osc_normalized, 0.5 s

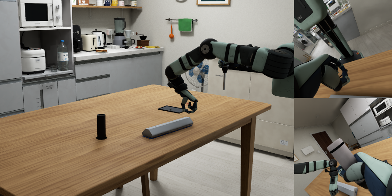R 451 -64 1074, -9 99 -11, 99 10 3, 0, tips 13 39 101, 18 43 103, 4 36 101, -10 39 99. L 482 186 850, -7 27 -96, 91 41 5, 0, tips 15 -33 90, 17 -44 91, 6 -38 53, -9 -36 47. Base. Camera -448 1658 1326, 61 -76 -23, -78 -63 1

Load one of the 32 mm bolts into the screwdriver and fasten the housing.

[-0.206, 0.207, -0.264, -0.313, -0.200, 0.409, 1.00, 0.000, 0.000, 0.000, 0.000, 0.000, 0.000, 0.000, 0.000, 0.000, 0.000, 0.000, 0.000, 0.056, -0.210, -0.045, -0.004, 0.012, 0.461, 1.00, 0.000, 0.000, 0.000, 0.000, 0.000, 0.000, 0.000, 0.000, 0.000, 0.000, 0.000, 0.000, 0.000, 0.000, 0.000]
